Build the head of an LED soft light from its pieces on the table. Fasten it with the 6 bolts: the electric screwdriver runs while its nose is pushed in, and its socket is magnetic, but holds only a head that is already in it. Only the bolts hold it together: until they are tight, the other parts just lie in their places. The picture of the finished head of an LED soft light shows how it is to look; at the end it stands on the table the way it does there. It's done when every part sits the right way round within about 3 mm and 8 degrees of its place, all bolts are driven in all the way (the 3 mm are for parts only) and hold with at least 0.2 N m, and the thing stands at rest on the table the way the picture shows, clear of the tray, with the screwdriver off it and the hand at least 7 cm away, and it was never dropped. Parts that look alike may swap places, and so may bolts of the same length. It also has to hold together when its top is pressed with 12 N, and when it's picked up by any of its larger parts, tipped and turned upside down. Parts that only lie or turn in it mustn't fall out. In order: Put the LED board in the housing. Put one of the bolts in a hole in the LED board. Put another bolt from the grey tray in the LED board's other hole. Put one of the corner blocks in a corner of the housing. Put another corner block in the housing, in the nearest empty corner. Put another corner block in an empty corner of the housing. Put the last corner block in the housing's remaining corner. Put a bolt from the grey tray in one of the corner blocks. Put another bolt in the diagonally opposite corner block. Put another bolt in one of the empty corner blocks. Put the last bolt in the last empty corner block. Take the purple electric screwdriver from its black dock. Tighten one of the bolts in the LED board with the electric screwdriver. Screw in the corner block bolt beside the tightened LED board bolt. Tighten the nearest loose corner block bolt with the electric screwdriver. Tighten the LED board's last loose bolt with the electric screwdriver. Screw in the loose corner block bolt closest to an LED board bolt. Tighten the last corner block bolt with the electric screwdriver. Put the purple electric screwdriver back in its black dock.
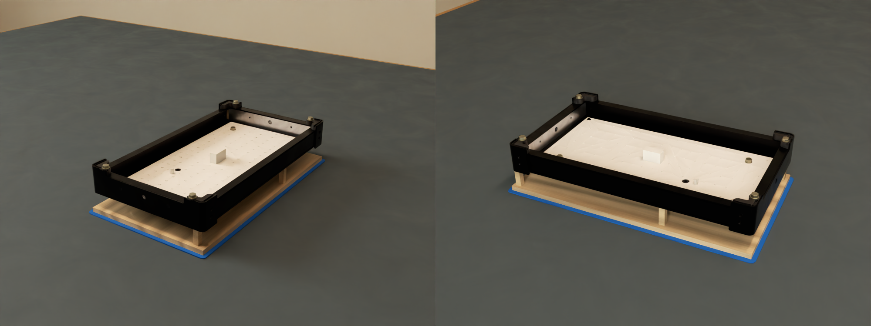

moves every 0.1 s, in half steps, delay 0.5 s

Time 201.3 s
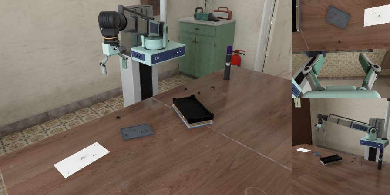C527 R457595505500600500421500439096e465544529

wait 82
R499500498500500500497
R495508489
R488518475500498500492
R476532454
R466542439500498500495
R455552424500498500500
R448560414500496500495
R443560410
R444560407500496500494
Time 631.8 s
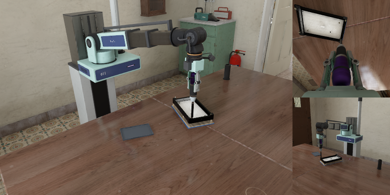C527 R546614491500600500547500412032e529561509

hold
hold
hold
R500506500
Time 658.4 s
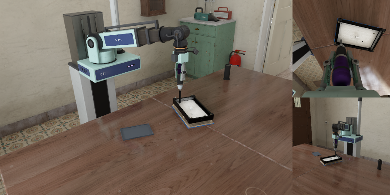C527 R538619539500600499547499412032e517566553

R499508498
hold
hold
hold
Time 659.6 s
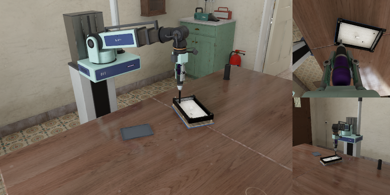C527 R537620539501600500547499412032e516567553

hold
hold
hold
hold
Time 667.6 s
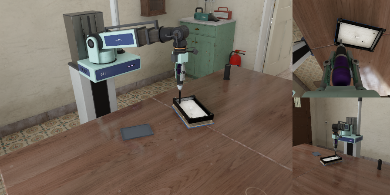C527 R537618540500600500547500412032e516564554

hold
hold
hold
hold
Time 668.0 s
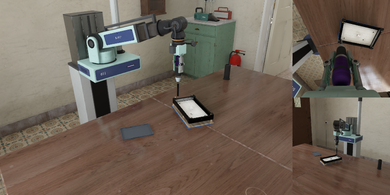C527 R535609545500600500547499412032e514557559

hold
hold
hold
hold
hold
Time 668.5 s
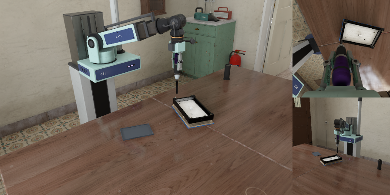C527 R534607546500600500547500412032e514556559

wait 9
R497504499
R492510497
R488512494
R488510494
R492504497
hold
hold
hold
R500500500
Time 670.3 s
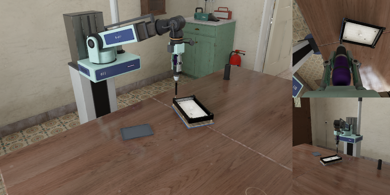C527 R533609545500600500547500412032e512558559

hold
hold
hold
hold
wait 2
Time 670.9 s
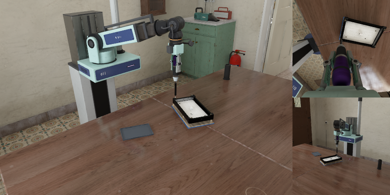C527 R532610545500600500547500412032e512559559

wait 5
R500500500
hold
hold
R500500500
hold
hold
hold
hold
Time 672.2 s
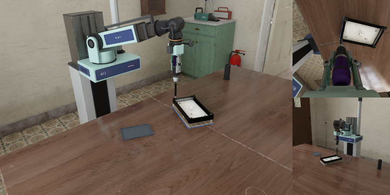C527 R532610545500600500547500412032e512559559

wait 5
R500500500
hold
hold
R500500500
hold
hold
hold
hold
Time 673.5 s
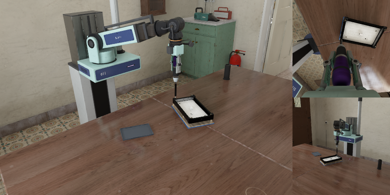C527 R533611545500600500547500412032e512559559

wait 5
R500500500
hold
hold
hold
R498500501
hold
hold
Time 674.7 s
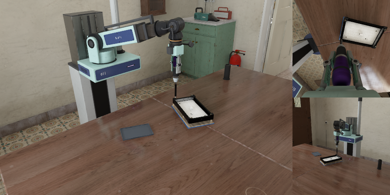C527 R533611545500600500547500412032e512560559

R500498500
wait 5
R500500500
R500502500
hold
hold
R500500500
hold
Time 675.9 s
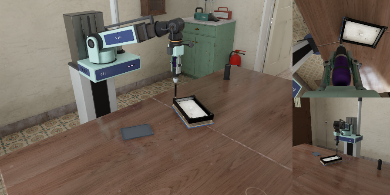C527 R532612545500600500547500412032e512560559

hold
hold
hold
hold
hold
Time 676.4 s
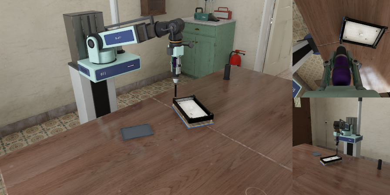C527 R533612545500600500547500412032e512561559

hold
R496502502
R495506503
R495508503
R496510502
R498504501
R498504501
hold
R500506500
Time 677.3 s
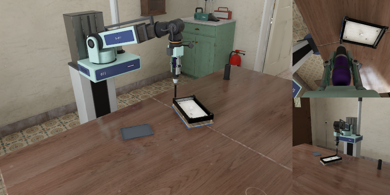C527 R532613545500600500547500412032e511561559

hold
R498506501
R498506501
hold
R500506500
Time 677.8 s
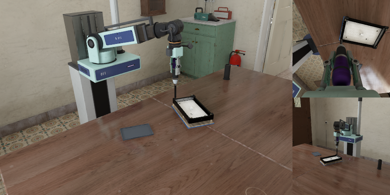C527 R532614545501600499547499412032e511562559

R502506499
hold
R502506499
R502506499
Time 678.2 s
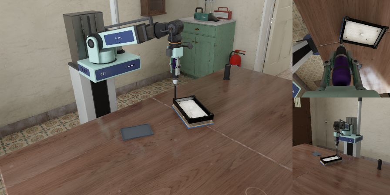C527 R532614545501600499547499412032e511562559

R502508499
hold
hold
hold
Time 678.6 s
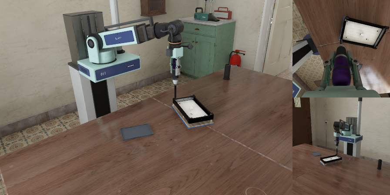C527 R532614545501600500547499412032e511562559

R500506500
R500508500
hold
hold
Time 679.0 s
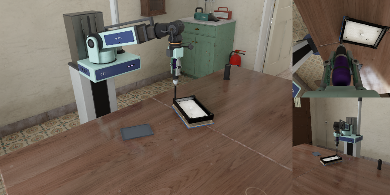C527 R532614545500600500547500412032e511562559

hold
hold
R500508500
hold
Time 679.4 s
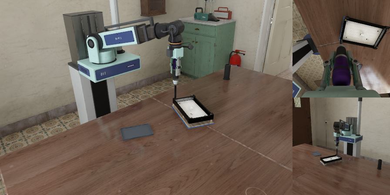C527 R532615545500600500547500412032e511562559

hold
hold
hold
R500508500
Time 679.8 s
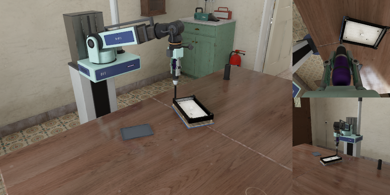C527 R532615545500600500547500412032e511563559

hold
hold
hold
R502508499
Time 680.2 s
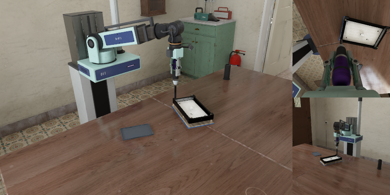C527 R532615545501600500547500412032e511563559

hold
hold
R500508500
hold
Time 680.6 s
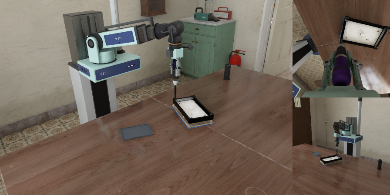C527 R532615545501600500547499412032e511563559

hold
hold
hold
hold
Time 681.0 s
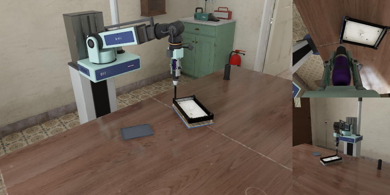C527 R532615545500600500547500412032e512563559

hold
hold
hold
hold
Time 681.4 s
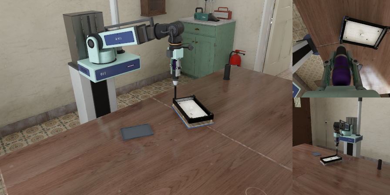C527 R532615545500600500547500412032e511563559

hold
hold
hold
hold
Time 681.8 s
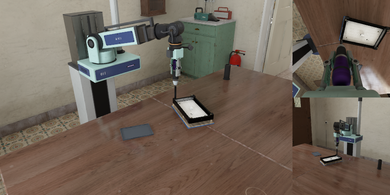C527 R532615545500600500547500412032e511563559

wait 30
R500504500
R500496500
R501482502
R503464501
R515452504
R545454511
R578470520
R599484526
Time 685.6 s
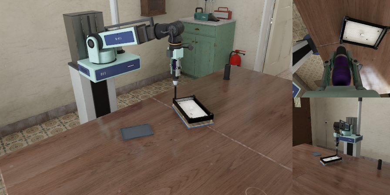C527 R532615545500600500547500412032e511562559

R599492526
R589496524
R574500520
R553504514
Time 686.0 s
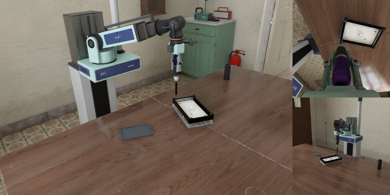C527 R536608546500600500547500412032e518556560

R533506509
R516504506
hold
hold
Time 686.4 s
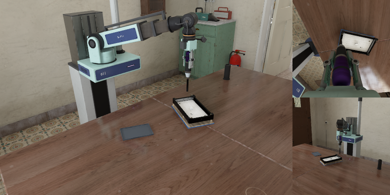C527 R553607551500600500547500412032e533555562

hold
hold
hold
hold
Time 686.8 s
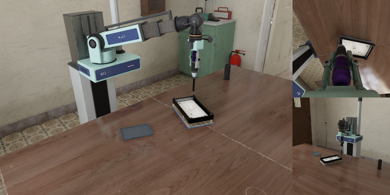C527 R559608552500600500547500412032e537556563

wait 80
R497502495
R492510484
R489516477
R489522477
R494522483
R497522490
R498518496
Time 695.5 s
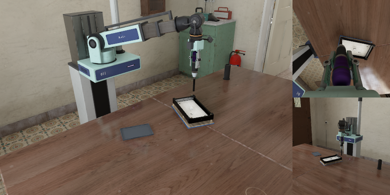C527 R559608551500600500547500412032e536556562

R500516500
R501512502
R502506504
hold
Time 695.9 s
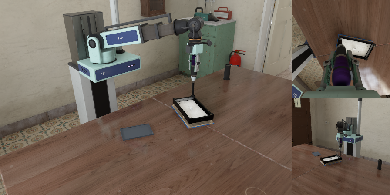C527 R557613548500600500547500412032e535560559

R502498504
R502498504
R503498505
hold
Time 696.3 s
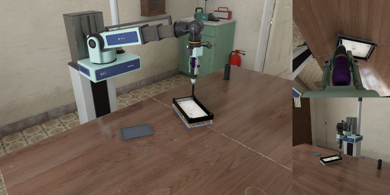C527 R557615548500600500547500412032e535562559

R502498504
hold
R500498500
hold
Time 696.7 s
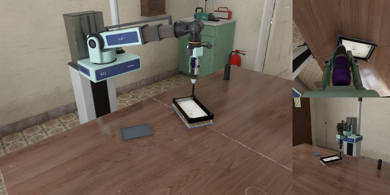C527 R558615549500600500547500412032e535562560

R499496498
hold
R499496498
R498494496
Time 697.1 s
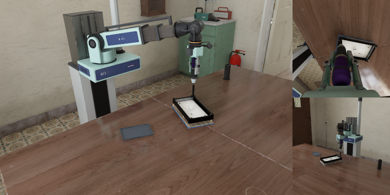C527 R558615549500600500547500412032e536562560

R498488496
R498478501
R502470508
R506466517
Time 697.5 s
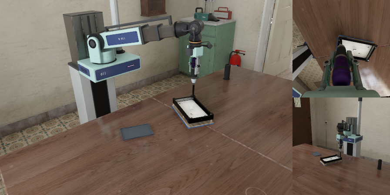C527 R558615549500600500547500412032e535562560

R509468522
R508476521
R504486513
hold
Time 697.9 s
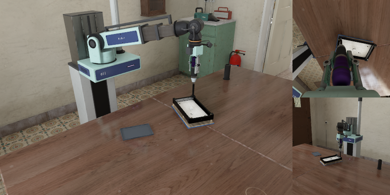C527 R558612549500600500547500412032e535560560

R501498502
hold
hold
hold
